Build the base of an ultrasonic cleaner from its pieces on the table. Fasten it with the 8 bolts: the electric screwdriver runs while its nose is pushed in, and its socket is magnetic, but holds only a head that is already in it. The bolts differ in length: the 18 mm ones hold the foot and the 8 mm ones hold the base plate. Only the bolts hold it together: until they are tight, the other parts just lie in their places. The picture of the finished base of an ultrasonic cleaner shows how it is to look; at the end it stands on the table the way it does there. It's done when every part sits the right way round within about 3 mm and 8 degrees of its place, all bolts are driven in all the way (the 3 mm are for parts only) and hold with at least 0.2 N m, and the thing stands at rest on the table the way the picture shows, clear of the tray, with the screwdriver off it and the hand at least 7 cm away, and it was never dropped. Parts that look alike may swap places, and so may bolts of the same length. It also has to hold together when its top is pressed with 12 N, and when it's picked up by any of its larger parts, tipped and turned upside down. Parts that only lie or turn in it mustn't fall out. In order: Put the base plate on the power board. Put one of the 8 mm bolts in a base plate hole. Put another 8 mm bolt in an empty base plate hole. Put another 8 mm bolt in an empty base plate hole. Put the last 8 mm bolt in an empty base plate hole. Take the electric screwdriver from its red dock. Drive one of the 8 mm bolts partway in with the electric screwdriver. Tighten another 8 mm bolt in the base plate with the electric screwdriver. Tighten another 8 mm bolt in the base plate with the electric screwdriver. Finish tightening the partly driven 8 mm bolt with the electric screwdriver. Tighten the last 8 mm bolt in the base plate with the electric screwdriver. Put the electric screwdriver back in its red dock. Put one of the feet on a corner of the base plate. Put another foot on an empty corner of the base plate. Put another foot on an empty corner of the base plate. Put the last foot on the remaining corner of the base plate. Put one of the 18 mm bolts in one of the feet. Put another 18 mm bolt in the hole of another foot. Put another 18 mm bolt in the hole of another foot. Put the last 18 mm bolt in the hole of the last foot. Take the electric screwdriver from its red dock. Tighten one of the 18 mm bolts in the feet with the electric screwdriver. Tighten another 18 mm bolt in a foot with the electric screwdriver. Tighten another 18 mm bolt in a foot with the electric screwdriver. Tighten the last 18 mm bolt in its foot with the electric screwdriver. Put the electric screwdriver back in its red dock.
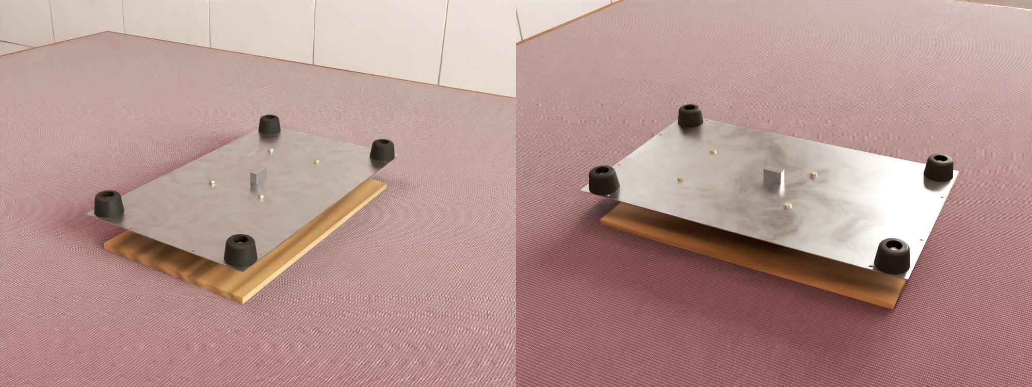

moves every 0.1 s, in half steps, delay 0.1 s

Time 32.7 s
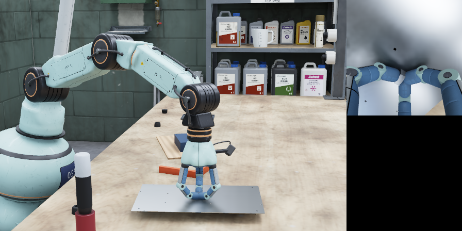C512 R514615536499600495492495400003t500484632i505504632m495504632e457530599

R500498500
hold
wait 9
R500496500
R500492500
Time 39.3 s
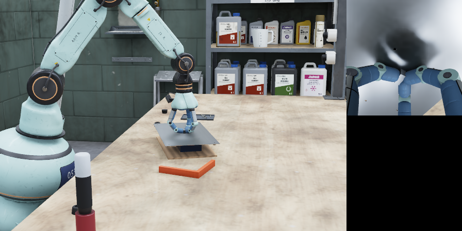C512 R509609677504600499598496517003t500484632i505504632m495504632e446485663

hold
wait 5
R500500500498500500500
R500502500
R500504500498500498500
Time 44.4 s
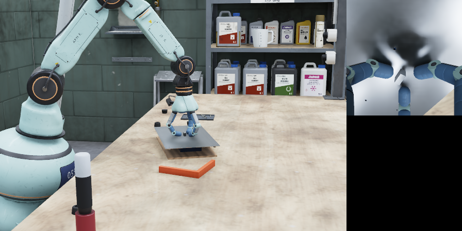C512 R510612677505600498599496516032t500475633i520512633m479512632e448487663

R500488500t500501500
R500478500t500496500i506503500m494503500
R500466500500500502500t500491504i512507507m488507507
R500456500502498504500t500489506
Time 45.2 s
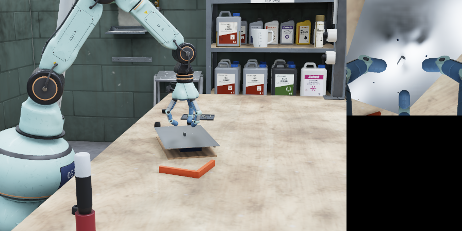C512 R510598677501600499599499517058t500463639i532518639m468519639e441482662

R500490500500500502500t500500499
Rt500501499
Rt500500501
Rt500499501
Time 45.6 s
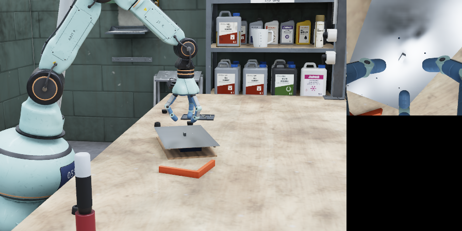C512 R510596677500600499599500517058t500463638i532519639m468519639e441482662

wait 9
R500502500t500506496i491495493m509495493
R500508500t500512493i490494493m510494493
R500516500i491495494m509494494
R502526500i495497498m505497498
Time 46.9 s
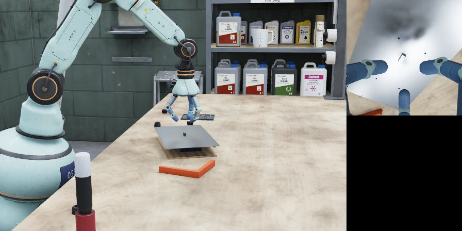C512 R509598677500600499599500517042t500470635i525514634m475514634e442483662

R502532500
R502538500t500502500i498499500
R500538500t500493503i498499499m502499499
R500534500t500497502i493496497m507496497
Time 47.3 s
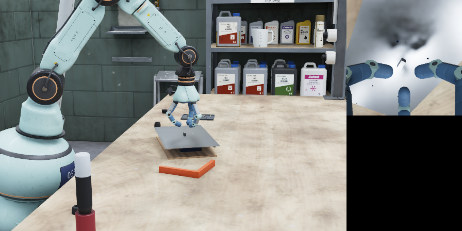C512 R510605677500600499599500517034t500474633i521512633m479512633e446485662

R500530502500502500500t500502499i499500500m501500500
R500524502t500506498i501501501m499501501
R500518502
R500510500
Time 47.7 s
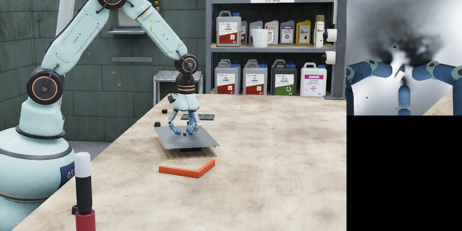C512 R510611677500600499599500516031t500475633i519511632m481511632e450488663

R500504500
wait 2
Ri501500500
hold
Rm499500500
Rt500505500i496498500m504497500
hold
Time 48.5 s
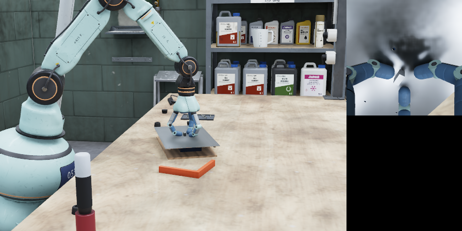C512 R510612677500600499599500516030t500477633i520512632m480512632e450488663

hold
Rt500503500i496498500m504498500
Rt500503500i496498500m504498500
Rt500498500i496498500m504498500
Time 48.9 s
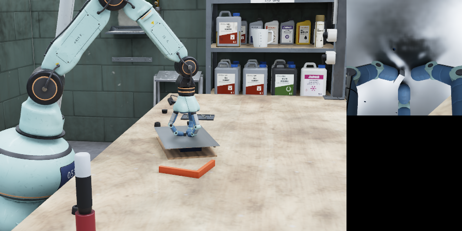C512 R510612677500600499599500516019t500482633i515509632m485509632e450488663

Ri496498500m504498500
Ri496498500m504498500
Ri496498500m504498500
Ri496497500m504498500
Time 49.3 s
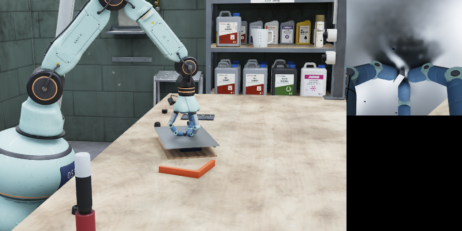C512 R510612677500600499599500516014t500480632i511507632m490506632e450488663

Ri496497500m504498500
Ri496497500m504498500
Ri496498500m504498500
Ri496498500m504498500
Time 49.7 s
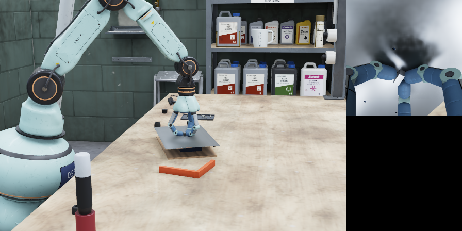C512 R510612677500600499599500516008t500479632i507503633m493504633e450488663

Rt500504499i497499498m502498498
Rt500505499m503498498
Rt500507498i494497495m506497495
R500498500t500509496i489495491m511494491
Rt500511494i486493488m514492488
hold
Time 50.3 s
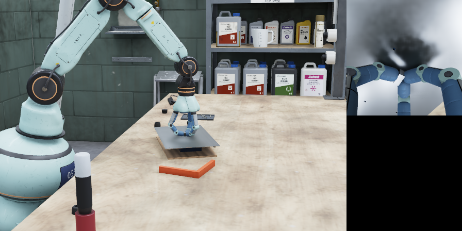C512 R510612677500600499599500516003t500484632i505503632m495503632e450488663

Rt500511494i486492489m513492489
R500496500498500502500
R500492500498500506500
R502488500498500510500t500511493m513492489
R502484500499500512500
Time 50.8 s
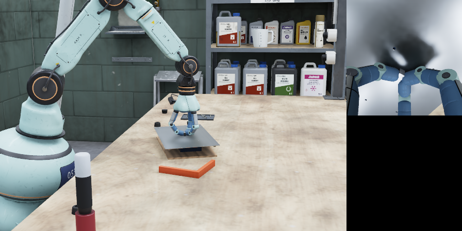C512 R510611677496600498599504516001t500484633i504502631m496502631e450489663

R500484500499500512500
R502484500499500512500
R502488500498500508500
R500492500498500504500
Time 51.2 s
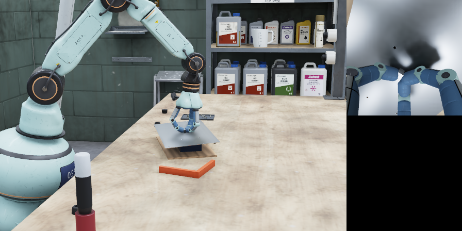C512 R510608677488599497598512516000t500484634i504502631m496502631e452490664

hold
R500498500500500502500
hold
hold
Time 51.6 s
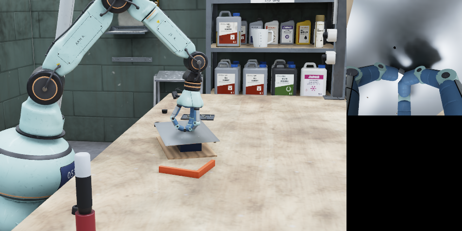C512 R510608677486599497598514516000t500484634i504502631m496502631e453490664

hold
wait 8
R500498500
R500502500498498502500
R500504500496498502500
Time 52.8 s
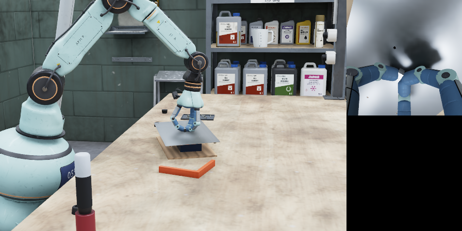C512 R510608677486599497598514516000t500484634i504502631m496502631e453491664

R500504500494500502500
R500502500496500502500
R500502500498500502500
hold
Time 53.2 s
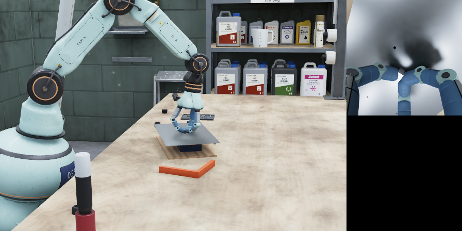C512 R510609677485599494597516516000t500484634i504502631m496502631e454492665

R500498500
hold
hold
hold
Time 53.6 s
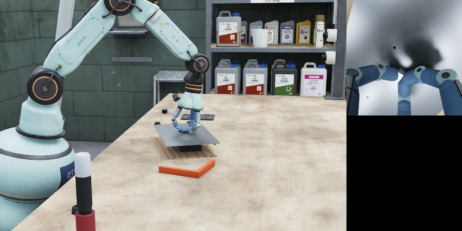C512 R510609677484599493597517516000t500484634i504502631m496502631e454492665

hold
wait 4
R500500500498500500500
R500504500
R500506502
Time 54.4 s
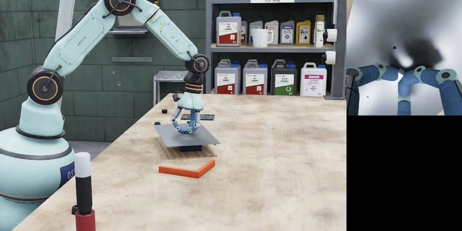C512 R510610677484599493597517516000t500484634i504502631m496502631e455492665

R500506502
hold
R498500500
hold
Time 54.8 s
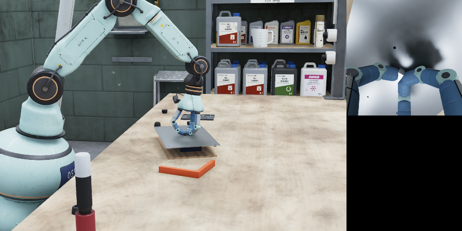C512 R510611677484598493597517516000t500484634i504502631m496502631e455493665

R500498500
hold
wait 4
R502500500
hold
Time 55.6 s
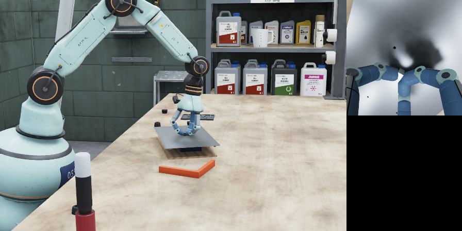C512 R510612677484598493597517516000t500484633i504502631m497502631e455493665

hold
Rt500512492i486493490m513493490
Ri486493489
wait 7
R500502500
Rt500510493i491495492m509495492
Rt500502497i503502498m497502498
Rt500494498i514509501m485509501
R500502500t500492499i517510502m483510502
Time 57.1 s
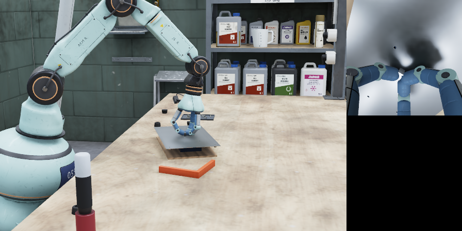C512 R510611677484598493597517516002t500484633i505503630m495502630e456493665

Rt500491501
Rt500496500
Rt500499500i505503501
Ri505503502
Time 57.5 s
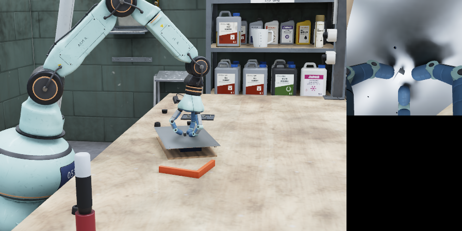C512 R510611677484599493597517516030t500475632i519511631m480511633e455493665

hold
Ri504503502
hold
Ri504503502
R500500500
R500498502i503503503
R500490502
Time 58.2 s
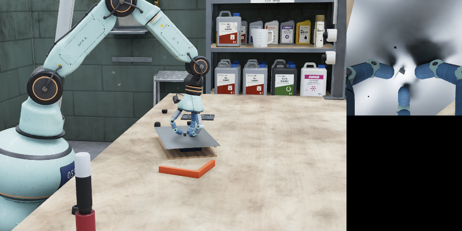C512 R510611677484599493597517516033t500476632i522513632m479512633e455493665

R500482500500500498500t500497500i504503502m497502500
R500472498502500494500t500491503i512506506m488507507
R500460498506500490500t500487507i510505505m488507507
R498454498507500486500i507503504
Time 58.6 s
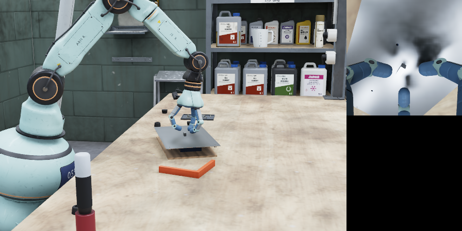C512 R510604677490599495598510516056t500466637i532519639m469518639e451489664

R496454498507498484500
R498462498505498486500t500497502
R500474498504500490500
R500486498t500500499
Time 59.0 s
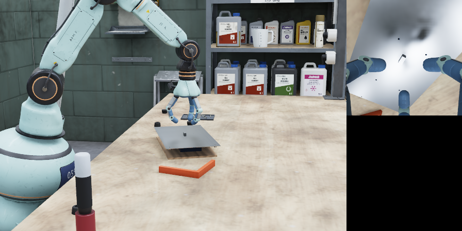C512 R510597677499600499599501517060t500462640i533519639m467519640e442482662

R500494500t500501499
R500498500500500500500t500500499
hold
hold
R500502500
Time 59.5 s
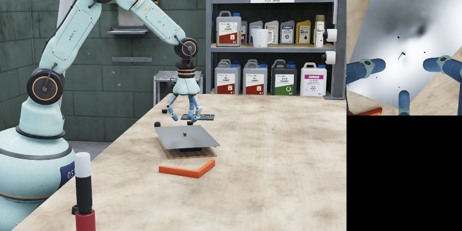C512 R510596676500600499599500517060t500462639i533519639m467519640e441482662

hold
hold
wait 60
B500504500
B500510500
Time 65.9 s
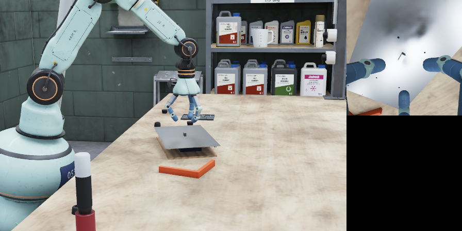C512 R510596677500600499599500517060t500462639i533519639m467519640e442482662

B500518500
B500524500
B500529500
B500532500
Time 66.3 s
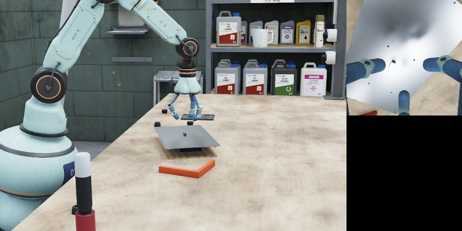C512 R512596686500600499599500517060t500462639i533519639m467519640e443482672

B500533500
B500531500
B500527500
B500522500
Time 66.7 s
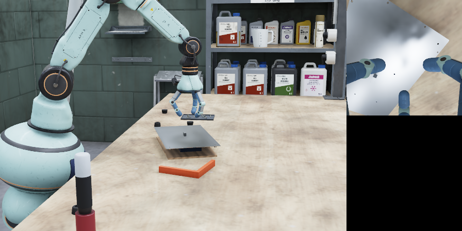C512 R514596700500600499599500517060t500462639i533519639m467519640e446482685

B500516500
B500508500
hold
hold
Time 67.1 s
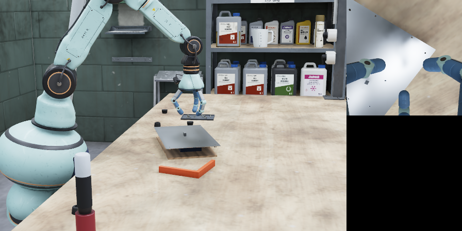C512 R515596704500600499599500517060t500462639i533519639m467519640e447482689

hold
hold
hold
hold
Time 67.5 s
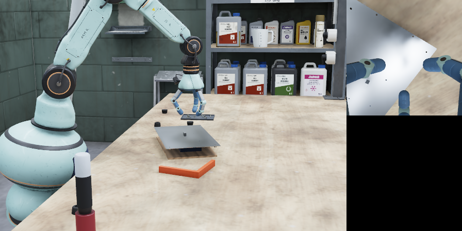C512 R515596704500600499599500517060t500462639i533519639m467519640e447482689

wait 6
R500500504t500493507i507504507m493504507
R501500512t500480507i517510507m482510507
R501502526t500478506i520512506m480512506
R502500546500502500500t500483502
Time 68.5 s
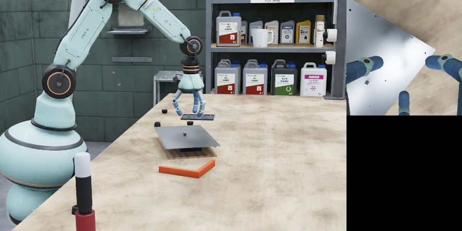C512 R515596706500600499599500517085t500449646i544525646m456525646e447482690

R503500566i507504500
R506500582500502500500
R506502590500502500500
R508500598
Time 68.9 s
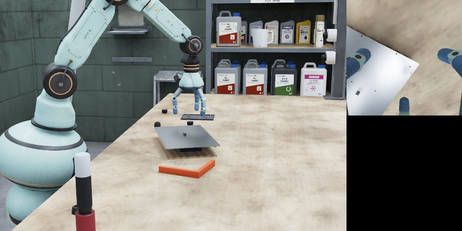C512 R516596721500600498599500515109t500437647i554531647m446531647e450485697

R508502598502502500500
R510502598
R510502598502502500500
R506500596500504500500
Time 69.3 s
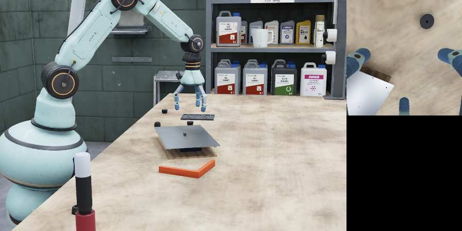C512 R518597743500600499599500514109t500437647i554531647m446531647e454490706

R506500594
R508500596502502498500
R510500598
R510500596502502500500
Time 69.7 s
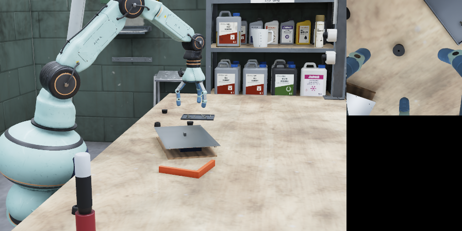C512 R520597763500600498599500511109t500437647i554531647m446531647e458498718

R508502598
R508502596502502500500
R506502594
R506502580500502498500
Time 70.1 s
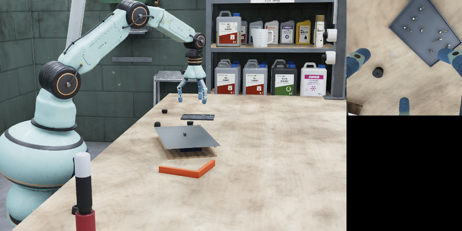C512 R522597785500600499600500510109t500437647i554531647m446531647e461509730

R505504566500502498500
R504504546
R503502528
R503500512
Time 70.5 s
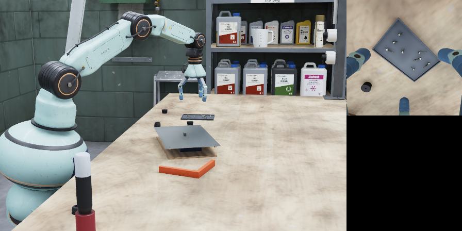C512 R523597798501600498600499509109t500437647i554531647m446531647e462518738

R500500504
R500500500
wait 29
Rt500508500i495497500m504498500
R498504502500494500500t500514500i490494500m509495500
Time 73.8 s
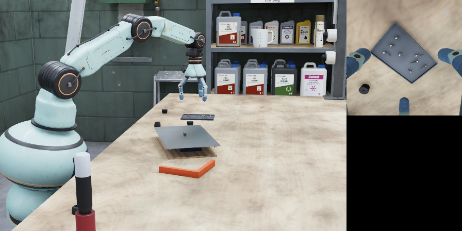C512 R523597798501600499600499509108t500438647i554531647m446531647e462518738

R496508502500486500500i490494500m509495500
R494516504500474500500i490494500m509494500
R490522508500464500500i490494497m510494499
R486530509500452500500t500502500i490494494m510494496
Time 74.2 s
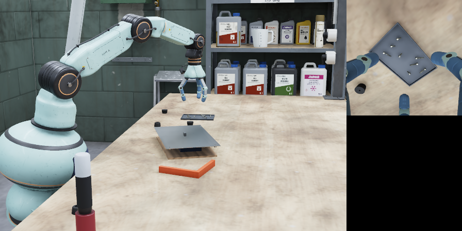C512 R522600799501600499597499523084t500451647i543525647m456525647e462519739

R484536511500442500500t500504500i490494491m510494492
R482538511500438500500t500511493i488494489m512493487
R482538511500440500500t500512490i490494491m510494489
R482532509500448500500t500511488i491495495m509495493
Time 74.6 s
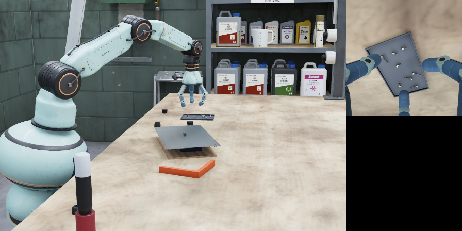C512 R519608801501600499578500562056t500459644i529517636m470517637e461520741

R486524507500458502500t500511491i492495498m509495498
R490516506500470502500t500509495i489494500m511494500
R494512504500480500500i494496500m510495500
Rt500504500i495497500m505497500
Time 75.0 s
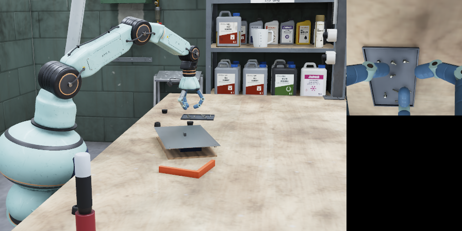C512 R516613803501600499557501582029t500472633i517510633m483510633e461521742

Rt500506500i497498500m503498500
Rt500506500
Rt500505500m501499500
Rt500505500
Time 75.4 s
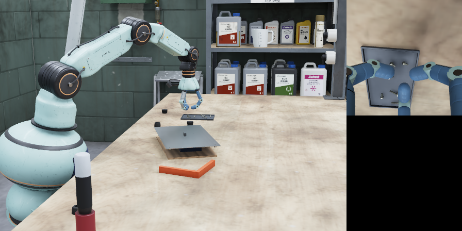C512 R516613803501600499556501583021t500478633i514508633m485508633e461521742

Rt500505500
Rt500502499i497498498m503498498
Rt500504497i493496495m507496495
Rt500501500i500501500m500501500
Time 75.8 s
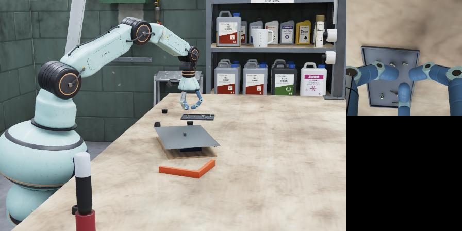C512 R516613803501600499556501583015t500483633i513507632m487507632e461521742

Ri502502501m498501501
hold
Ri502501501m498501501
hold
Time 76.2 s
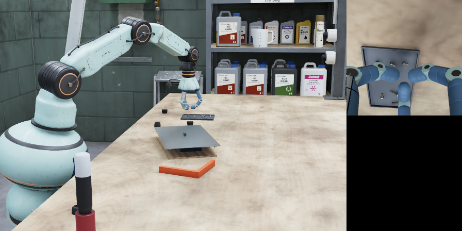C512 R516613803501600499556501583016t500484633i513508632m486508632e461521742

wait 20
R498506500500498500500
R496512500
R494520500500496500500
R494530500502494500500
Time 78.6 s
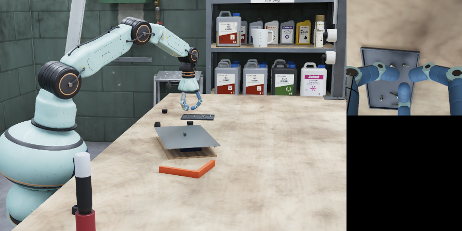C512 R515615803501600499555501584016t500484633i513508632m486508632e461522742

R496530500
R498526500500498500500
R498518500
R498510498
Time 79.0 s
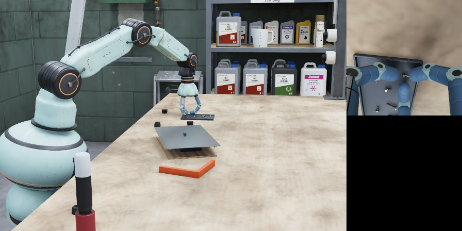C512 R514621803501600499553500585016t500484633i513508632m486508632e462524743

R500504498
Ri501500501
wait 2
Ri501501502
Rt500502500m501500500
Rt500505500i497498501m504498500
